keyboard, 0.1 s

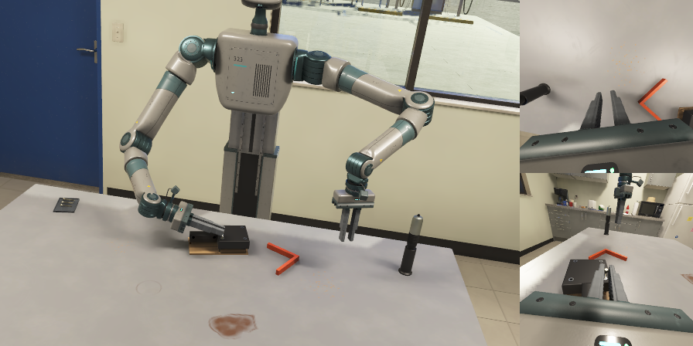R -44 931 1665, 96 26 -5, -6 3 -100, 11. L 378 872 1590, 0 100 0, -97 0 -25, 21. Camera 1020, 4 39 92, 99 -10 0

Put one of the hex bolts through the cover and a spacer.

R> f2 x10
